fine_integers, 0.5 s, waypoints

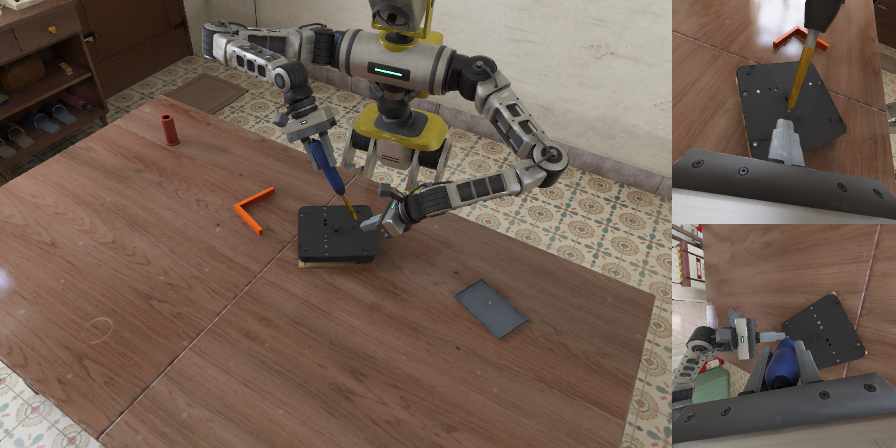R 442 -34 1021, 24 51 -83, 18 -86 -48, 30. L 439 80 858, -1 -74 -68, -100 0 1, 0. Base. Camera 1298 362 1748, -66 -28 -70, -40 92 1
44239,-3397,102077,-25866,-1496,-3879,3014,43918,7957,85829,17306,-17280,7535,0,0,0,0

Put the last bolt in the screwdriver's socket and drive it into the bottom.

44228,-3733,102563,-25841,-1491,-3882,7,44064,9963,85588,17425,-17424,7400,38,-22,2,0
